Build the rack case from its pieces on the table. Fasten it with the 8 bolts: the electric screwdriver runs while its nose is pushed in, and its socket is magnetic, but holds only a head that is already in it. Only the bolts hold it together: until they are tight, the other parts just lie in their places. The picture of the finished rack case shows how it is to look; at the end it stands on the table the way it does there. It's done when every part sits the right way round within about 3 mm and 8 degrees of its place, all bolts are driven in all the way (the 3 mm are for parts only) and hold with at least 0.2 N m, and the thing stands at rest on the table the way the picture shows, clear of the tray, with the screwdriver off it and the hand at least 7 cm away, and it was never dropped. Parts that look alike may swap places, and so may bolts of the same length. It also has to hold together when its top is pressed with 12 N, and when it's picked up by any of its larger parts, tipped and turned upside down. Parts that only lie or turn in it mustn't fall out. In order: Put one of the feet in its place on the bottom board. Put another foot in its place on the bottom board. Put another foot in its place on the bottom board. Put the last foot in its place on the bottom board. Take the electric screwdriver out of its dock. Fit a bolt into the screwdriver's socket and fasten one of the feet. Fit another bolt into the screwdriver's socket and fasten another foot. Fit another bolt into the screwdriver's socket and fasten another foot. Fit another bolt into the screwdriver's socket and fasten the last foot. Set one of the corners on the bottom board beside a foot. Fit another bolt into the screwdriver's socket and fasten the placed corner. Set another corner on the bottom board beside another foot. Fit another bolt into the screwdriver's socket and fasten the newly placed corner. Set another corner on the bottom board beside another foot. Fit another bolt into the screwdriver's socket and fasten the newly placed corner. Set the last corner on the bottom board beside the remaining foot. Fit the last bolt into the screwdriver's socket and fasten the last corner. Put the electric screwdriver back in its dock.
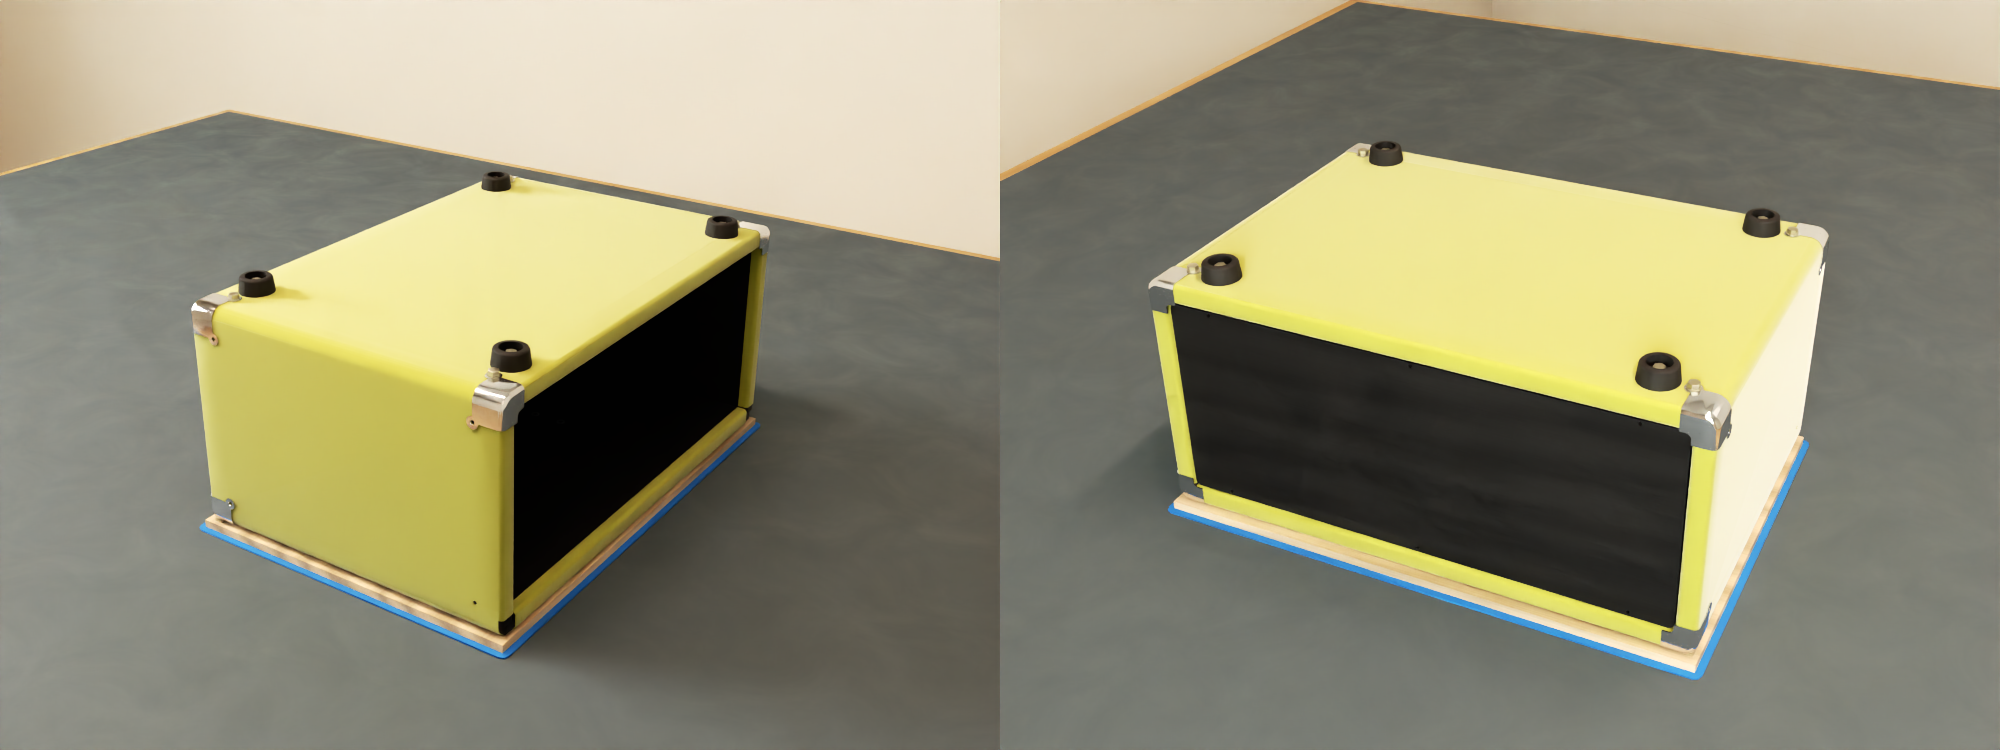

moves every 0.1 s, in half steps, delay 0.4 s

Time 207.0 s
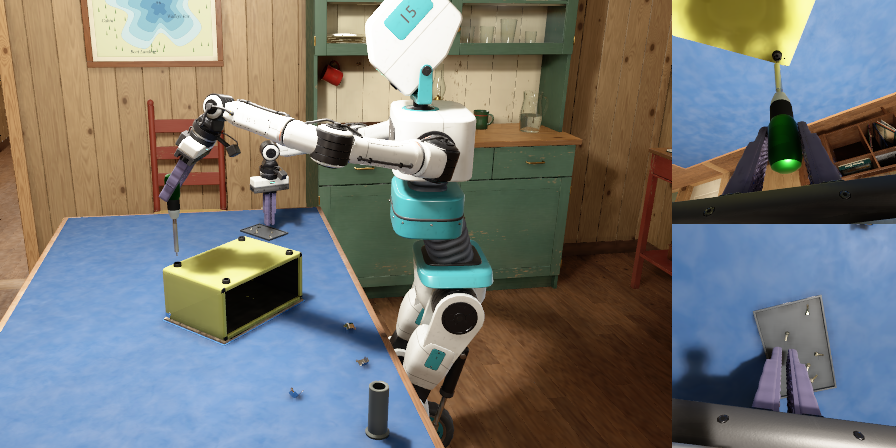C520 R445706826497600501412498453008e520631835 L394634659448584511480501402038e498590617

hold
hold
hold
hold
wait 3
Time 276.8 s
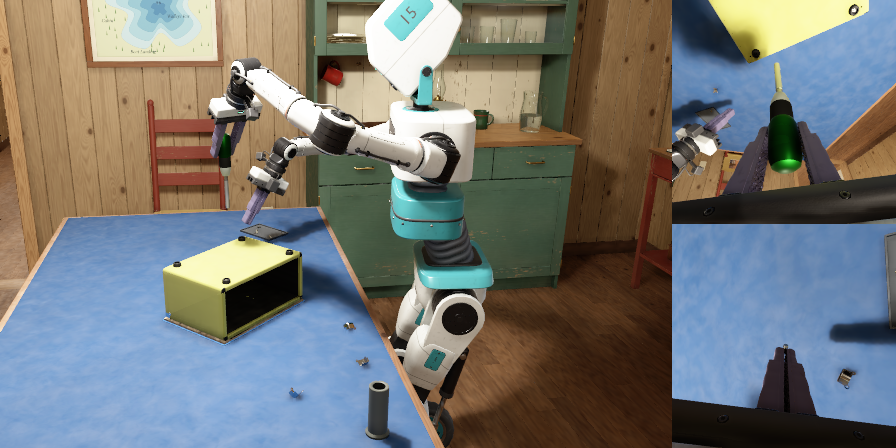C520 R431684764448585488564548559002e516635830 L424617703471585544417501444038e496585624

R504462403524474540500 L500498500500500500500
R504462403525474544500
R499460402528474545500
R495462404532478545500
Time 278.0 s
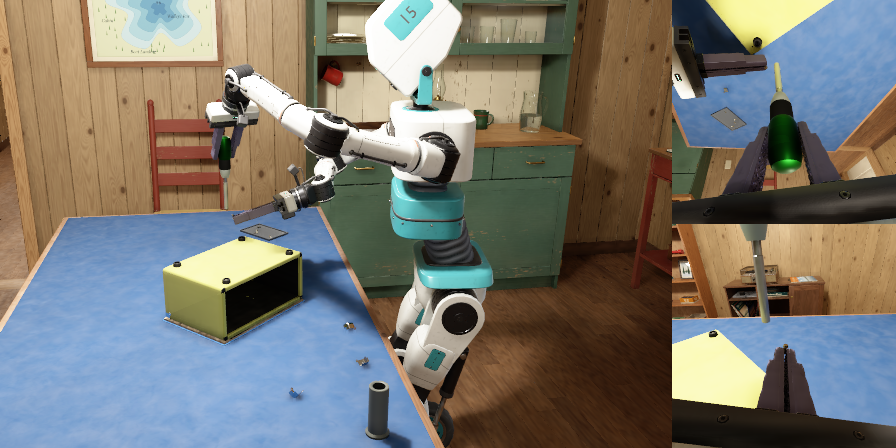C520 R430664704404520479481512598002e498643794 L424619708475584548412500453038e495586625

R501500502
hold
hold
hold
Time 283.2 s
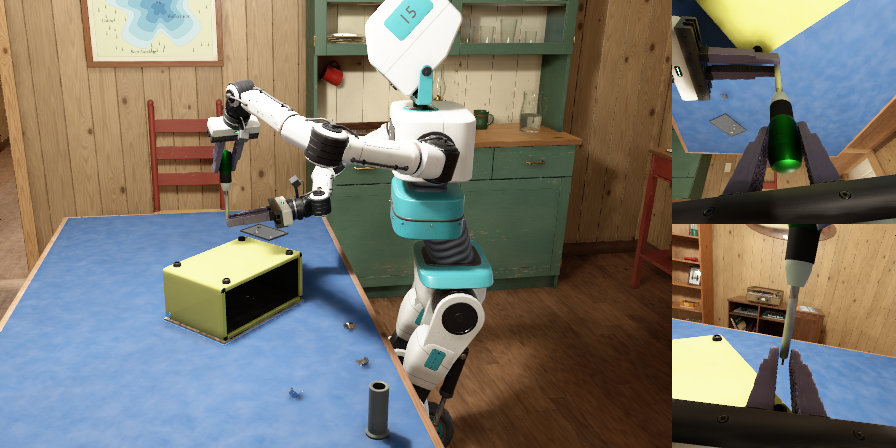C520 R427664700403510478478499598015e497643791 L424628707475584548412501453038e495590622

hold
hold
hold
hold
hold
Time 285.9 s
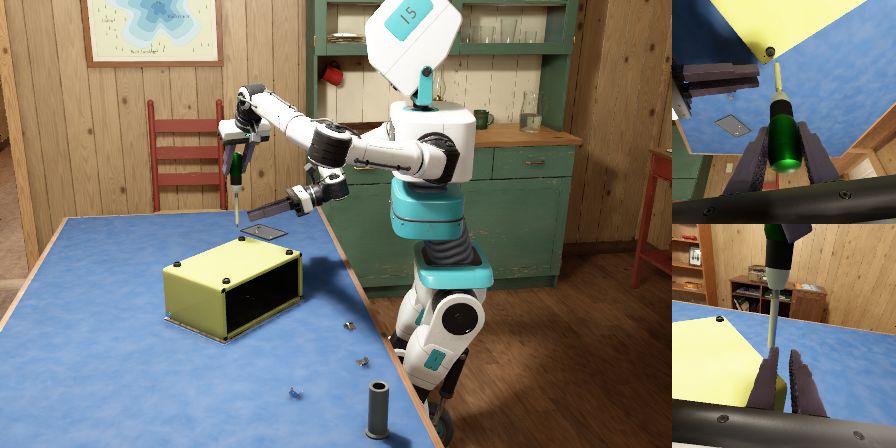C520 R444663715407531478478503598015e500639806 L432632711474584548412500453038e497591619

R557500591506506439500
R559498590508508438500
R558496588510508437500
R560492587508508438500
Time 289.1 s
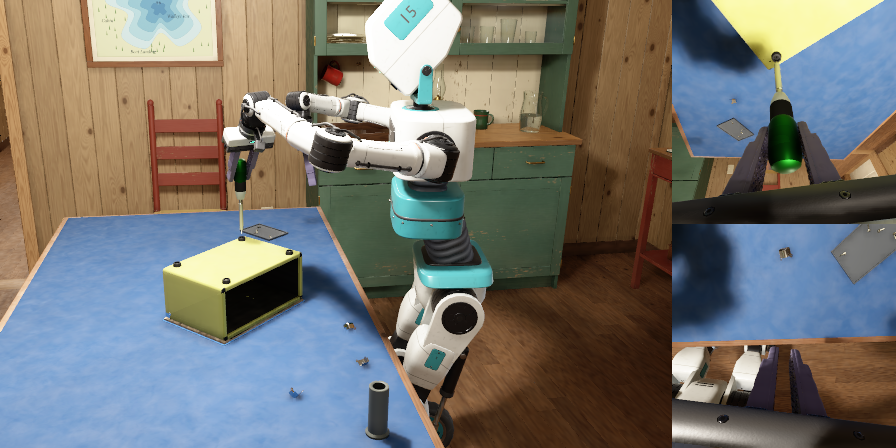C520 R485656779515599502502498600015e518607838 L433637711475584548412500453038e497593617

L499502498
L500502500
hold
hold
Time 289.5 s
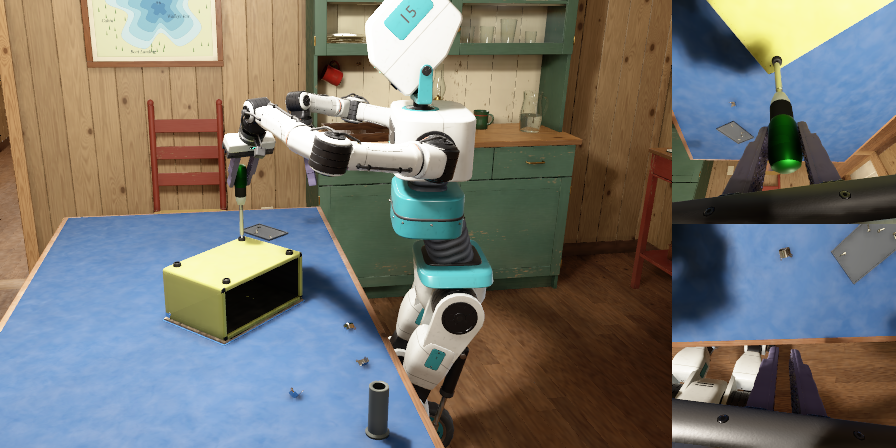C520 R485656779515599502502498600015e518607838 L433640710475584548412500453038e497594617

hold
hold
hold
hold
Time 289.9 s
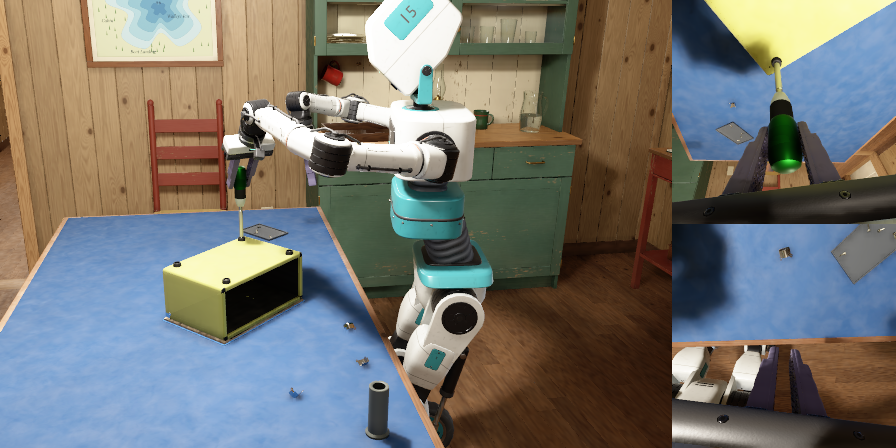C520 R485656779515599502502498600015e518607838 L433640710475584548412500453038e497595617

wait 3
L502498499
hold
L500498500
L500500500
L500504500
L502504499
L504500498
hold
L499500503499500498500
L497500503
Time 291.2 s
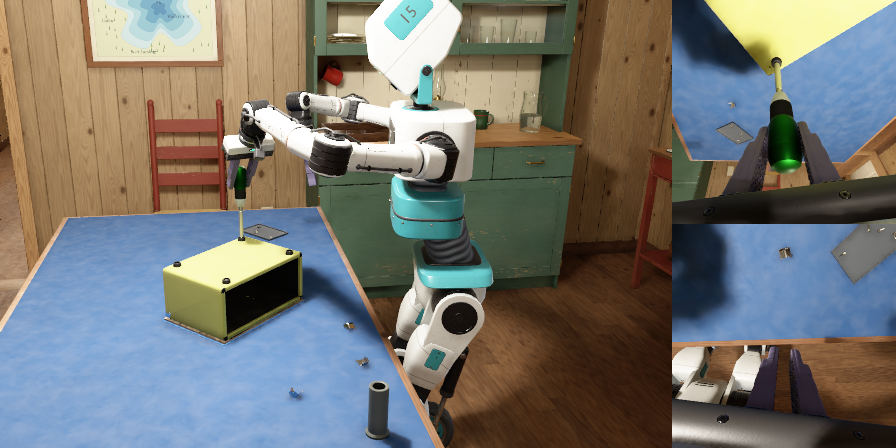C520 R485656779515599502502498600015e518607838 L433641710475584548412500453038e497595616

L498500496
hold
R500500500 L504500500
L503500503
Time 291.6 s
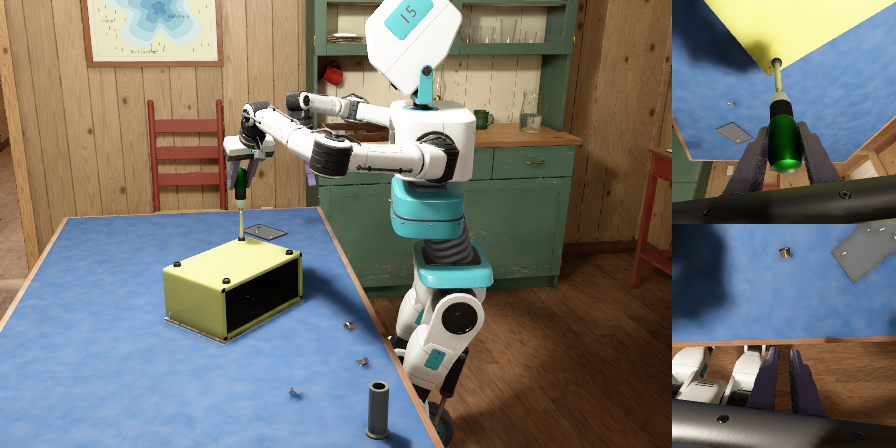C520 R485656779515599502502498600015e518607838 L433641711475584548412500453038e497595616

L498500501
L497500497
L502500495
hold
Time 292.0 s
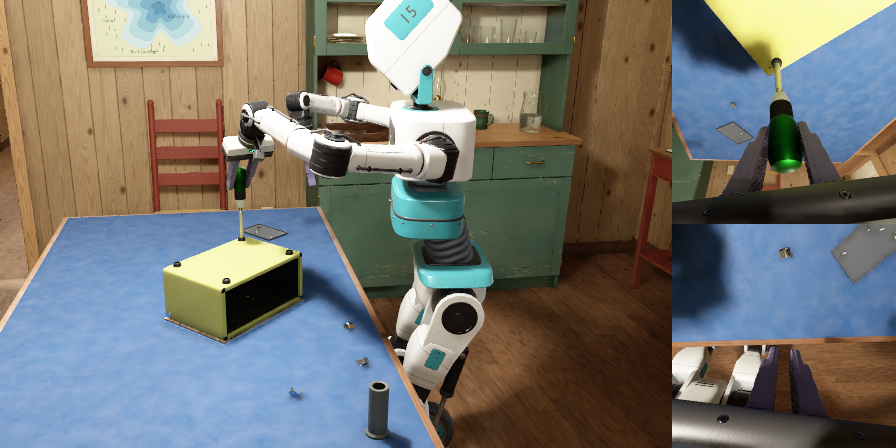C520 R485656779515599502502498600015e518607838 L433641710474584548412500453038e497595616

L502500504
hold
L500504500
L501506497
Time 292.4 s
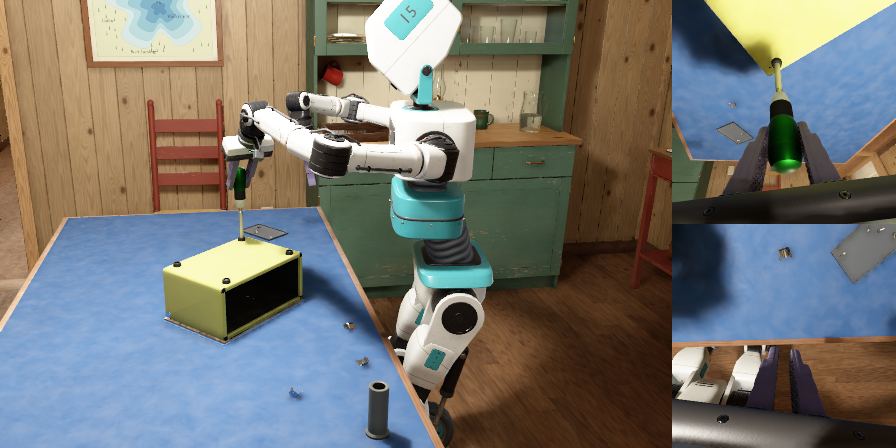C520 R485656779515599502502498600015e518607838 L433641710475584549412501453038e497595616

L500512496
L501514497
hold
hold
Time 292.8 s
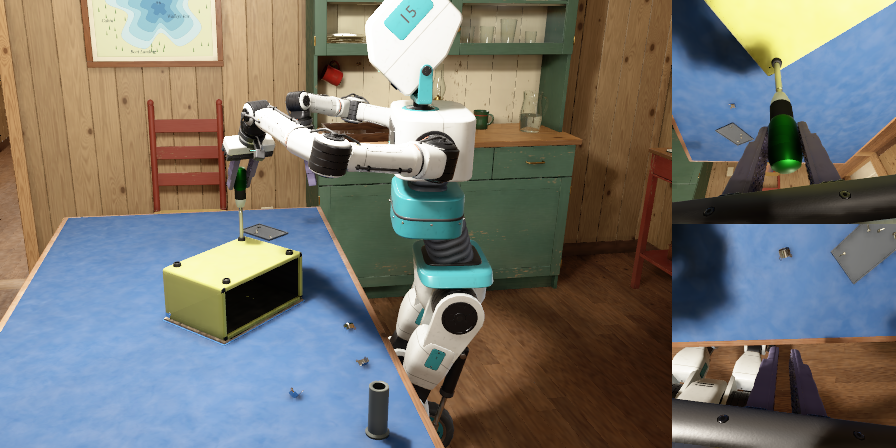C520 R485656779515599502502498600015e518607838 L433641711475584548412500453038e497595616

hold
hold
hold
hold
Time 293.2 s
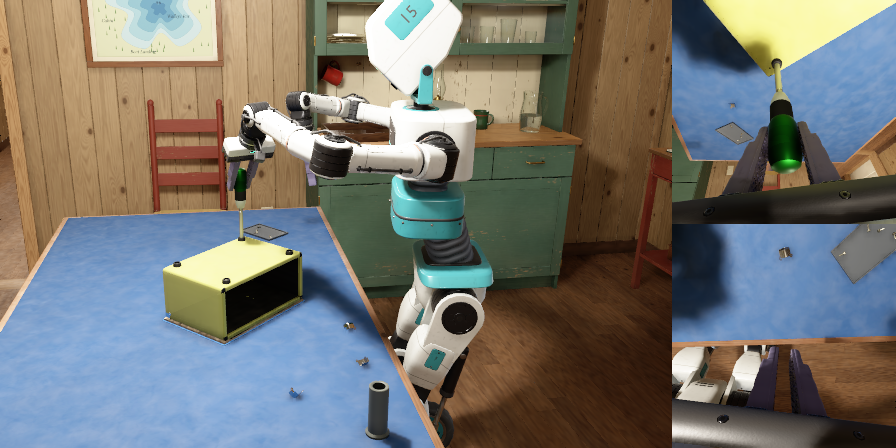C520 R485656779515599502502498600015e518607838 L433642710474584548412500453038e497596616

hold
hold
hold
hold
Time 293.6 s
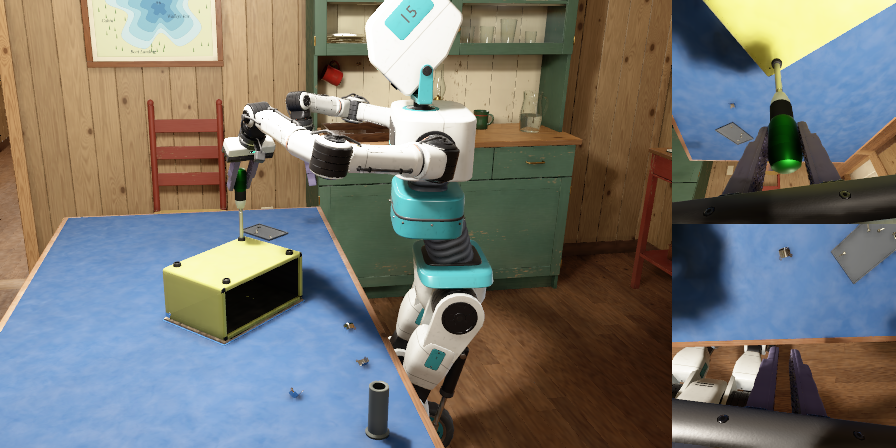C520 R485656779515599502502498600015e518607838 L433642710474584548412500453038e497596616

hold
hold
hold
hold
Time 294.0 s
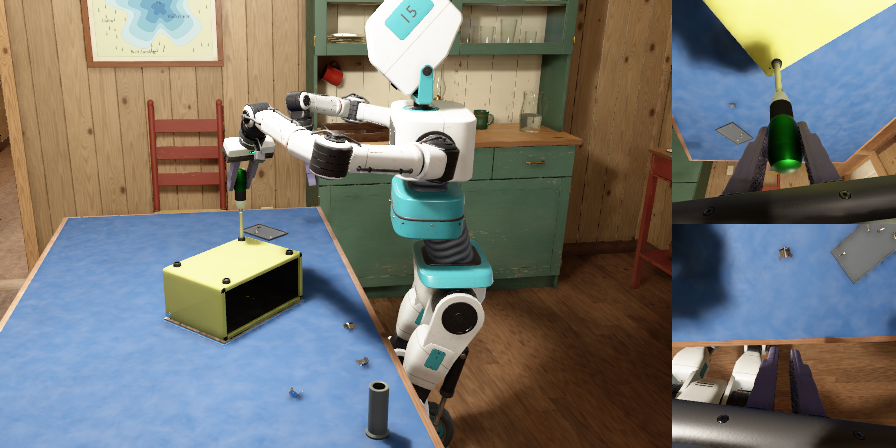C520 R485656779515599502502498600015e518607838 L433642710474584548412500453038e497596616

hold
hold
L501510497
L499512498
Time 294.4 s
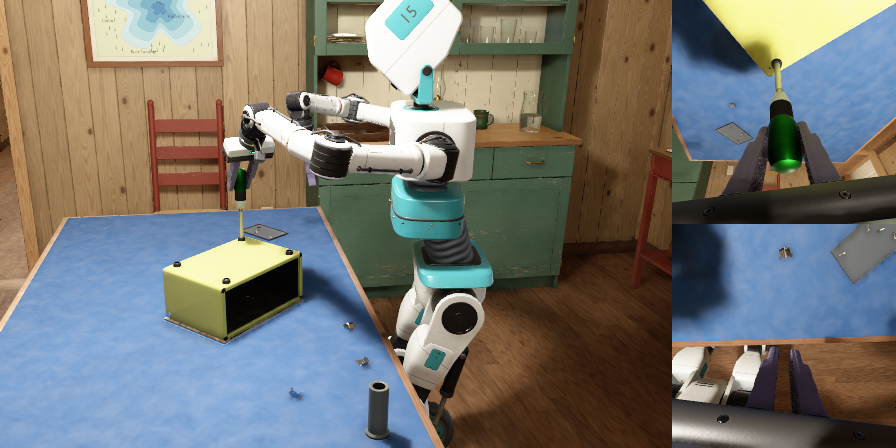C520 R485656779515599502502498600015e518607838 L433642710474584548412500453038e497596616

hold
L500512500
hold
hold
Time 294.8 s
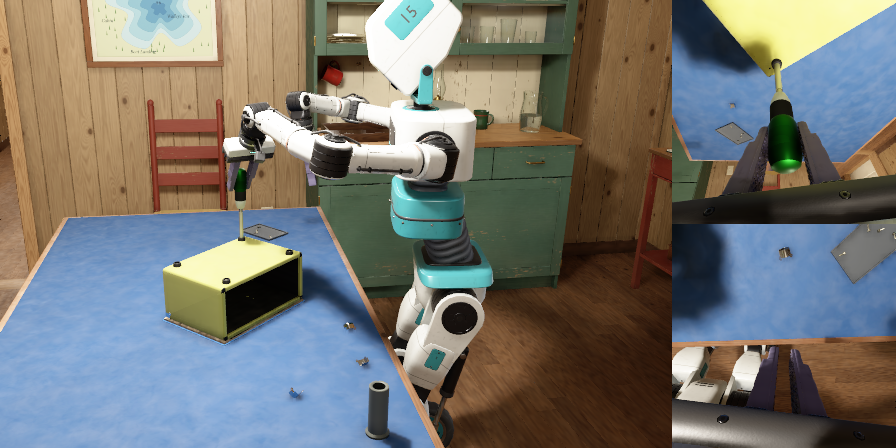C520 R485656779515599502502498600015e518607838 L433642710475584548412501453038e497596616

hold
hold
L501512497
hold
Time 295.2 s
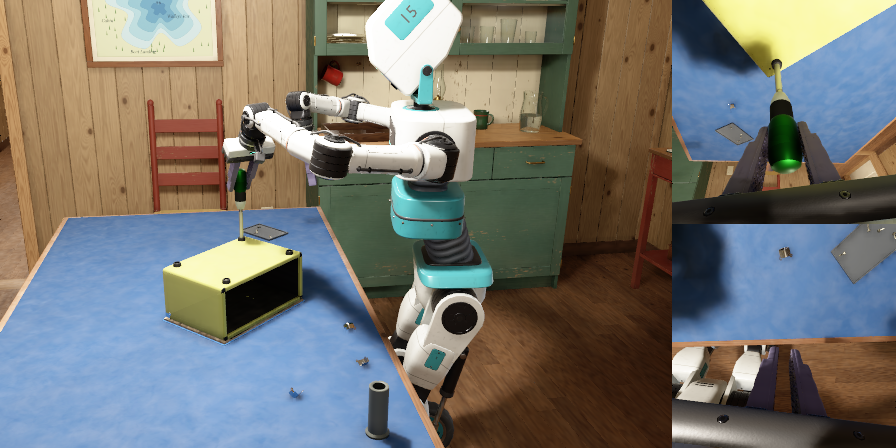C520 R485656779515599502502498600015e518607838 L433642710475584548412501453038e497596616

hold
L500512500
hold
hold
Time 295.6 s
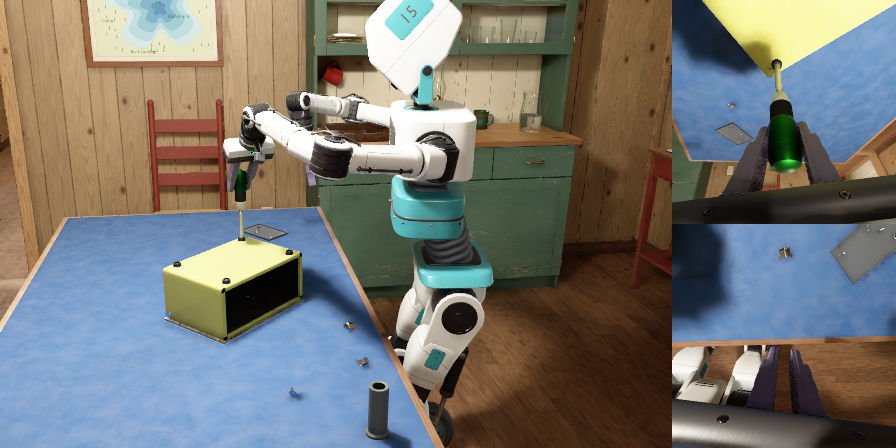C520 R485656779515599502502498600015e518607838 L433642710474584548412500453038e497596616

L501512497
hold
hold
L500512500
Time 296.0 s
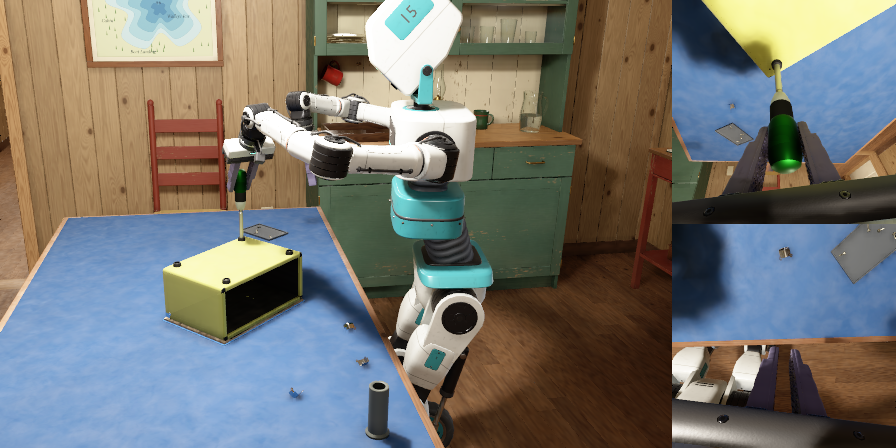C520 R485656779515599502502498600015e518607838 L433643710474584548412500453038e497596616

L500514500
hold
hold
hold
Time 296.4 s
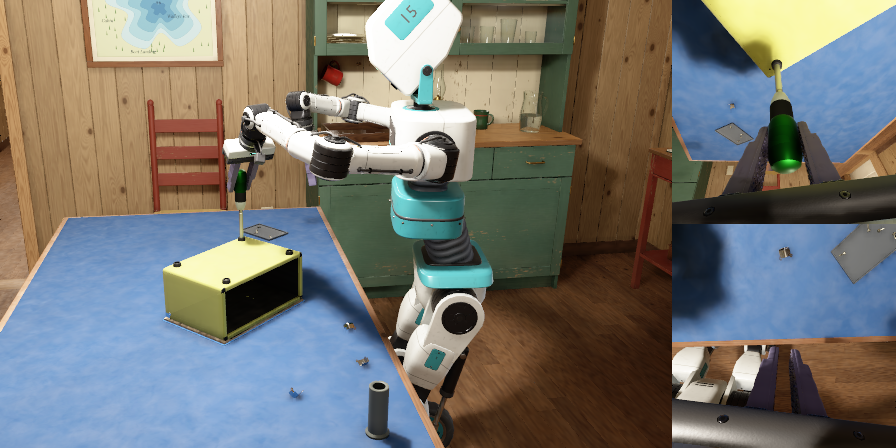C520 R485656779515599502502498600015e518607838 L433643710474584548412501453038e497596616

hold
hold
hold
hold
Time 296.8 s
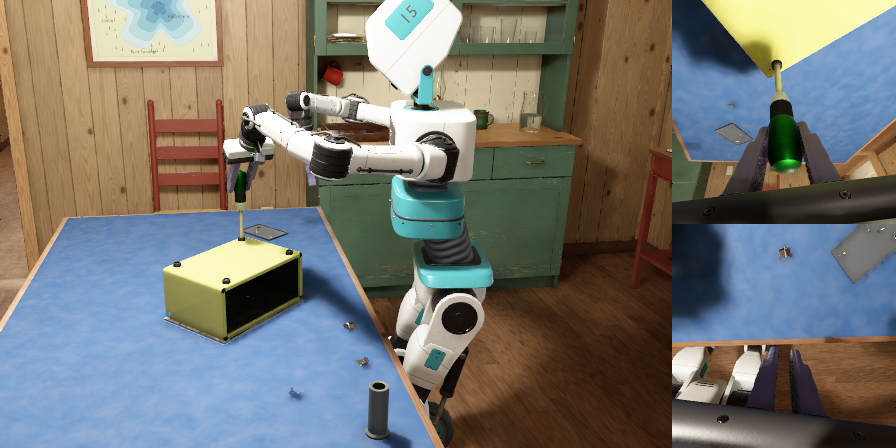C520 R485656779515599502502498600015e518607838 L433643710474584548412501452038e497596616

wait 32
L501510497
L501506497
L499500498
L500490500
L500476500e501480506
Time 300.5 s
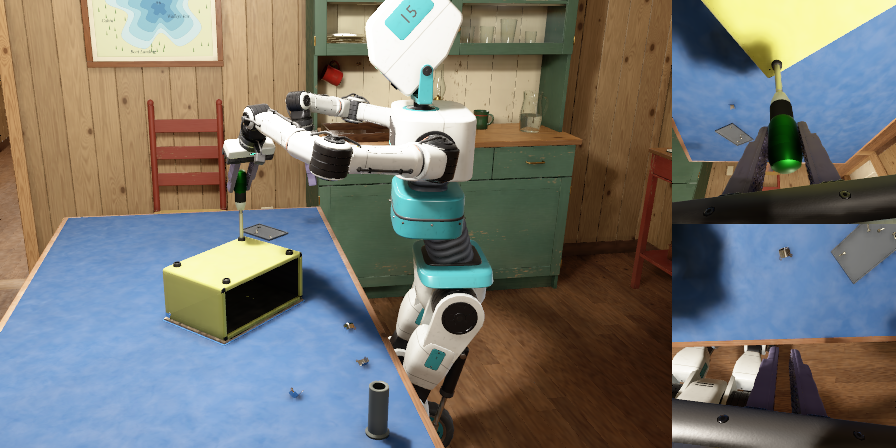C520 R485656779515599502502498600015e518607838 L433643710474584548412500453038e497596616

L502452499
L502436499
L501436502
L500444500
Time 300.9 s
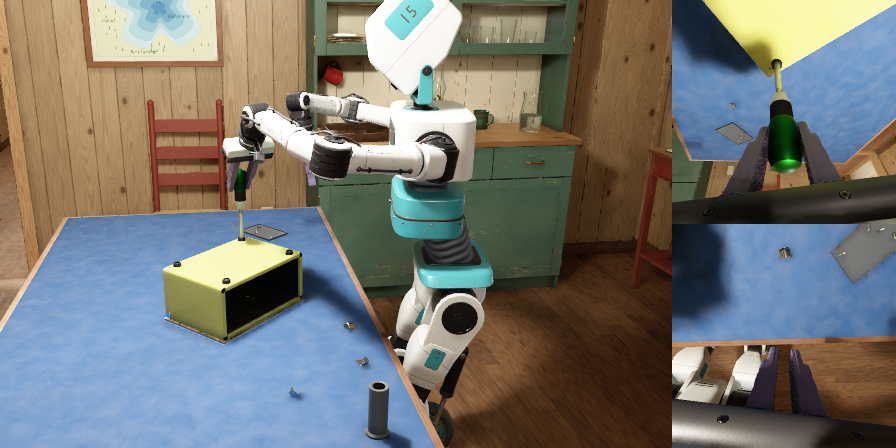C520 R485656779515599502502498600015e518607838 L433642710475584548412501453038e497595617

L500458500
L500474500
hold
L500496500
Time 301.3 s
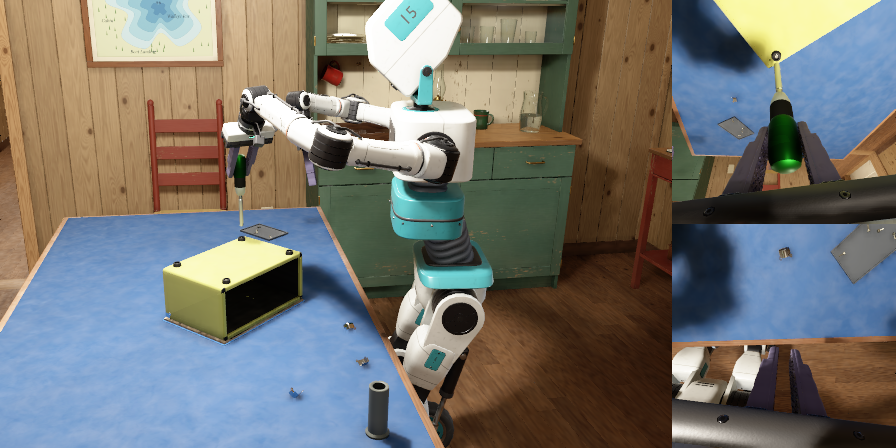C520 R485656779515599502502498600015e518607838 L433629710475584548412501453038e497589619

hold
hold
hold
B497500500
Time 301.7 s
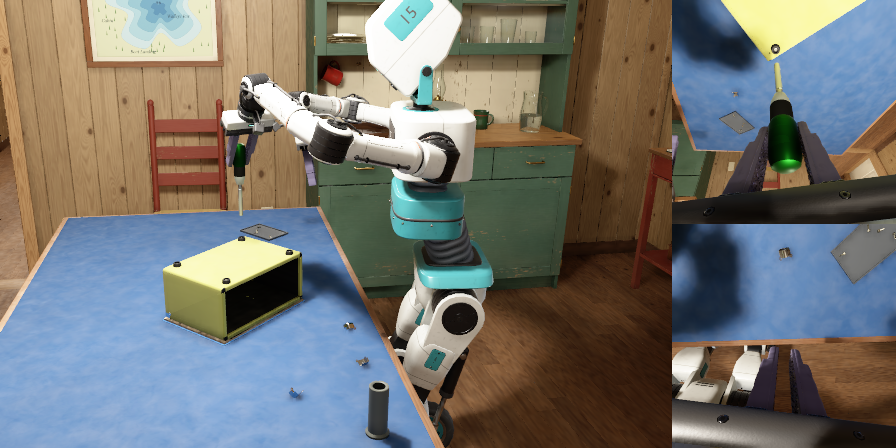C520 R485656779515599502502498600015e518607838 L433625710475584548412501453038e497588619

B485500500
B470500500
B457500500
B451500500
B453500500
B463500500
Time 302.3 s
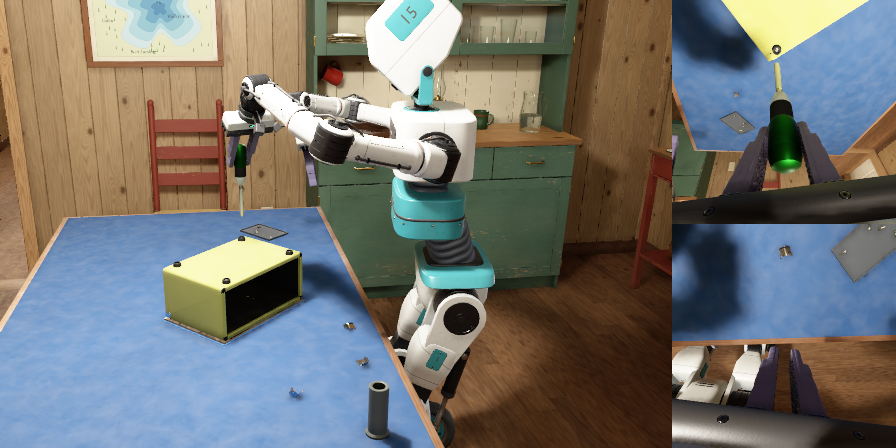C520 R488656779515599502502498600015e524607838 L437625710476584548412501453038e503588619

B479500500
R496502500 L495502498 B494500502
R492502497499498498500 L495502493500498500500 B502500507
R491502489499496498500 L497502484500496500500 B502500515
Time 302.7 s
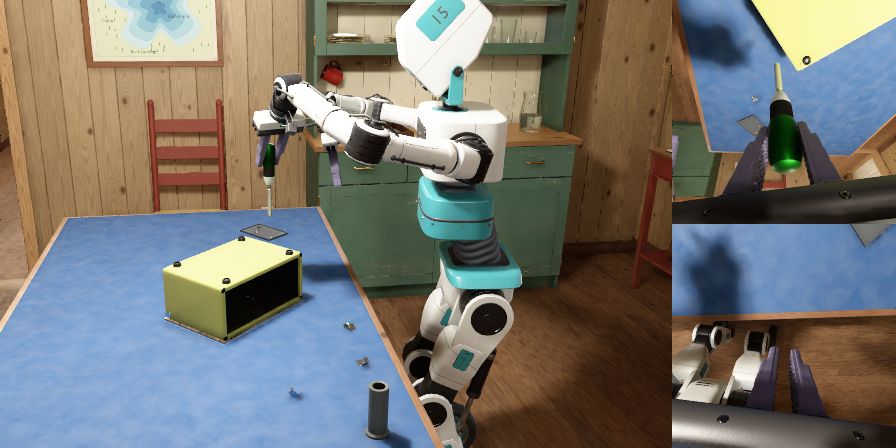C520 R510656779515599502502498600015e544607838 L458624710475584548412501453038e523588619

R490500482500494500500 L503498472500494500500 B501500524
R490498476501494502500 L507496466502494499500 B500500532
R487500475500494500500 L506498465502494499500e519496474 B499500539
R487500475500494500500 L507500466500494500500 B499500546
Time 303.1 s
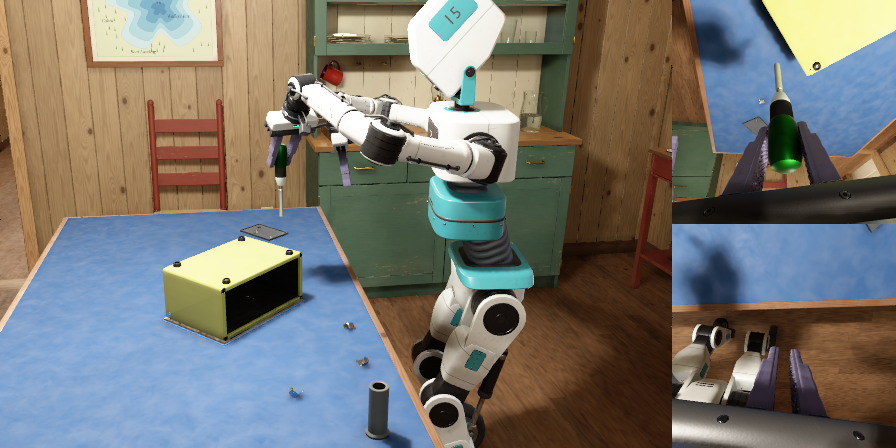C520 R511656777515599502499498600015e541608835 L461625707474584547413500450038e528588616

R490500476500492500500 L510496467498494501500 B500500553
R490500478501492502500 L511498469499494498500 B500500559
R490500478500494500500 L509498470500494500500 B500500564
R496498480498496501500 L510498474500494500500 B500500569
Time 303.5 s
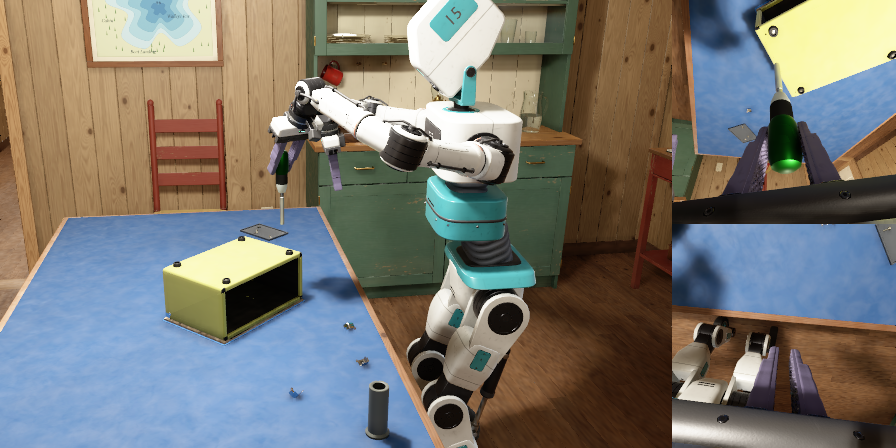C520 R503656762515599504484498599015e524608822 L464625685467584543422501438038e544588602

R498498481498496501500e494492485 L511498480500496500500 B500500574
R499500483501496502500 L512498482500496500500 B500500577
R500502485501496502500 L512498486500496500500 B500500579
R500502491 L509500490 B500500580
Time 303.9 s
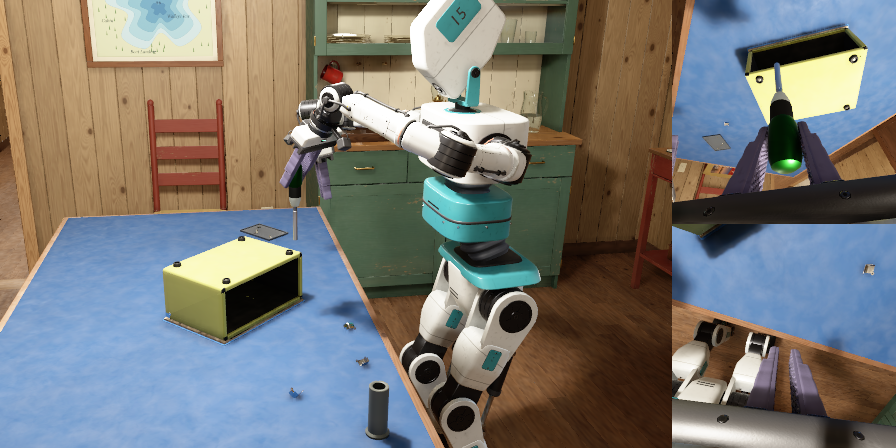C520 R494656737513599508461498592015e502608800 L475625653458584534438500421038e572589590

R499498494500498500500 L506498493500498500500 B500500581
L506498498 B500500581
B500500580
B500500578
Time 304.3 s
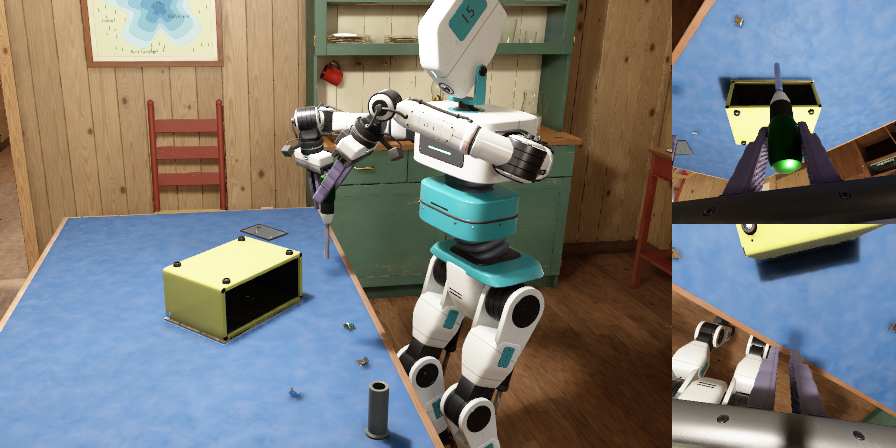C520 R493656707510599511438498578015e484607769 L497625621450584521462501408038e606589585

R500500504 L495498504 B500500576
R497500508498502501500 L492498506500502500500 B500500572
R496500511 L488498507500504500500 B500500567
R495500513500504500500 L484498509500504500500 B500500562
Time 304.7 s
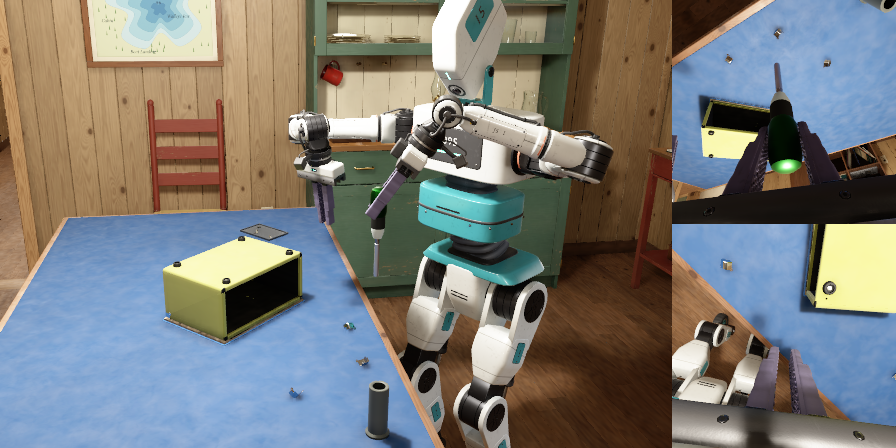C520 R499656679507599514420498560015e475607738 L524625597446584508486501401038e639589589

R491500515500506500500 L480498509499504498500 B500500557
R490500517 L477498508500504500500 B500500550
R488500518499504498500 L474498511500506500500 B500500543
R486500519499506498500 L472498510500506500500 B500500536
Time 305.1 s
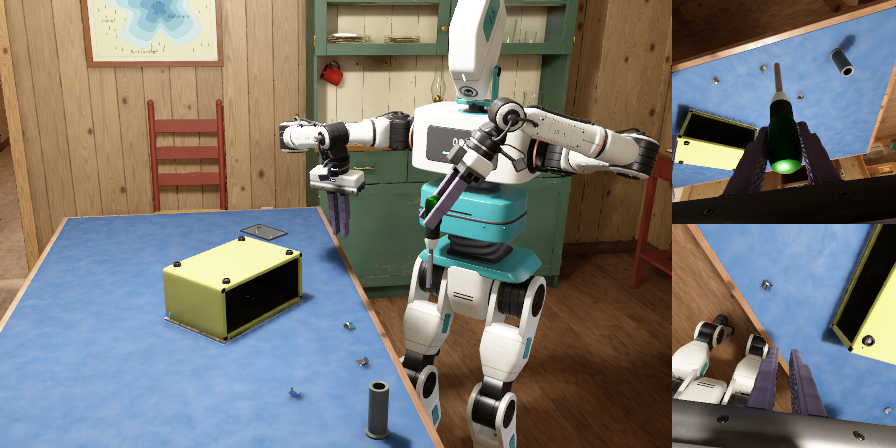C520 R508656659504599514410498543015e472607712 L549625583446584497506501400038e662589599

R485500522500508500500 L469496509500506500500 B500500528
R484500522500508500500 L469496509498506501500 B500500520
R484500522500506500500 L465498511498506501500 B500500511
R484500524500506500500 L465498511500506500500
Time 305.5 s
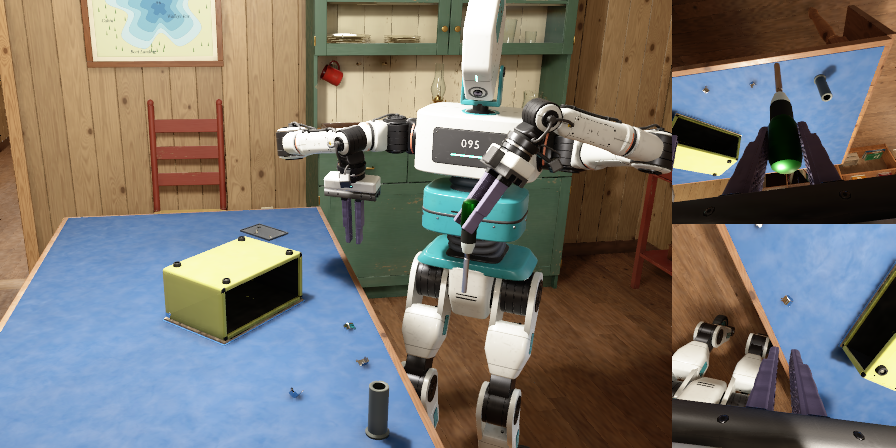C520 R515656649503599514406498533015e472607699 L564625578447584492517501401038e672588606

R484500522500506500500 L469498509500506500500
R487500516500506500500 L477498508500506500500
L488498503
R499500503
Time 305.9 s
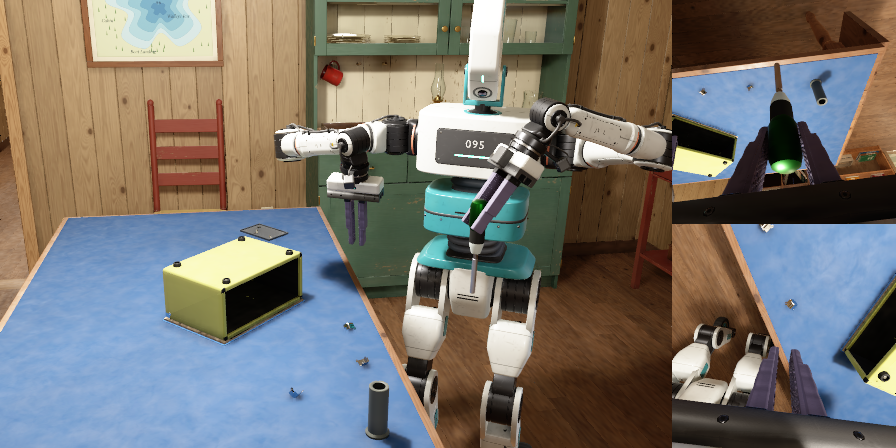C520 R515656649503599514406498533015e470607700 L564625578447584491518501402038e670588608

hold
hold
hold
hold
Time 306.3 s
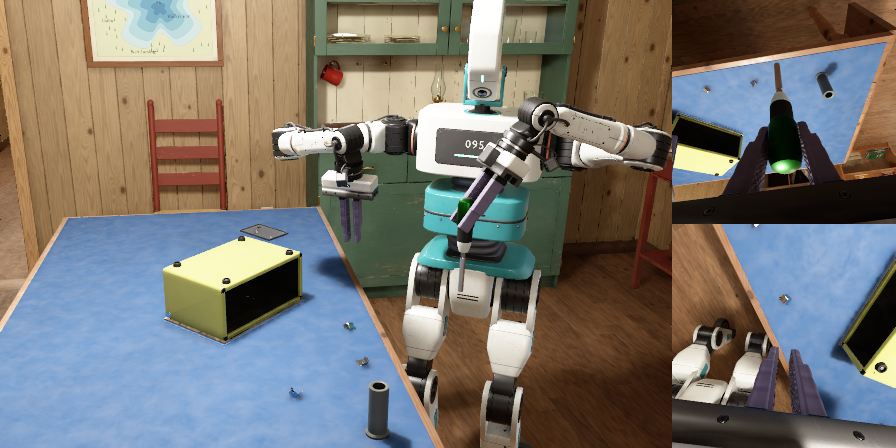C520 R513656652504599514407498536015e469607703 L560625579447584493514501401038e667588607

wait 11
R499502498500502500529
R499508487500504500500e502492495
R500516474500510500500 Le500500500
R498528455500518500500e508498477
R495538437498526501500 Le498506501
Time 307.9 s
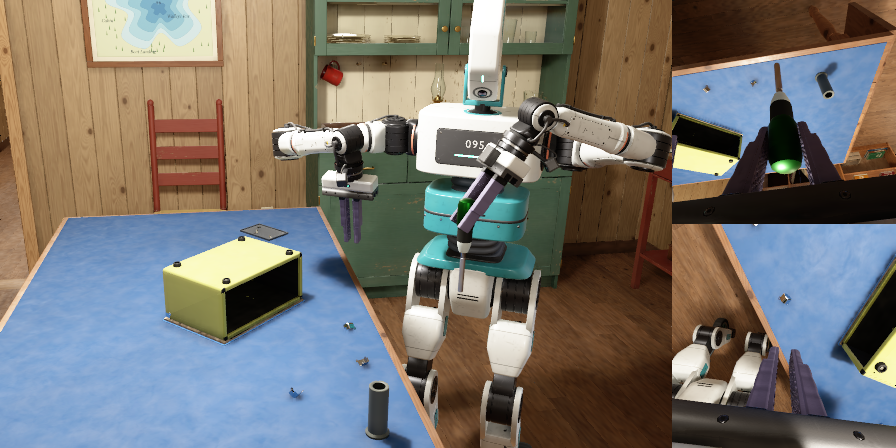C520 R513656651504599514407498537015e469607703 L560625579447584493514501401038e667588607

R494542420497534499500e517506458
R496550415499538498500
R494546407498542501500
R498552409498544501500
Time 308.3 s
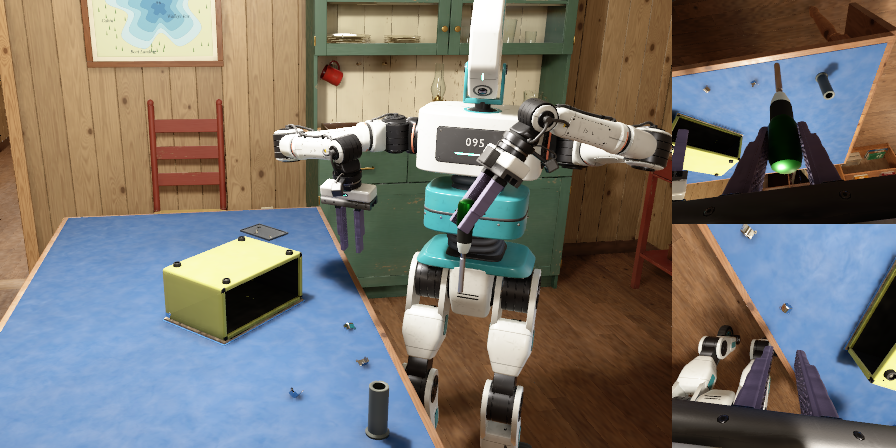C520 R512662642505599513413498548044e471608698 L560624579446584493514501401038e667587607

R498554409497546499500
R497556412499548498500
R497562418499548498500
R499564426499548498500
